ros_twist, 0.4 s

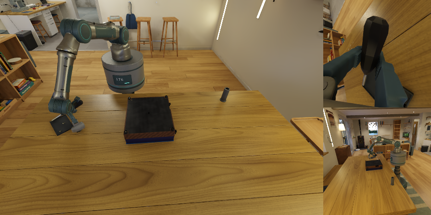R 489 -275 806, -65 -24 -72, 55 51 -67, 31. Base. Camera 1224 226 1467, -74 7 -67, 7 100 2

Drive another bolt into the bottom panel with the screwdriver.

twist: {linear: {x: -0.014, y: 0.011, z: 0.018}, angular: {x: 0.00, y: 0.00, z: 0.00}}
gripper: {position: 0.000}
cmd_vel: {linear: {x: 0.000, y: 0.000}, angular: {z: 0.000}}
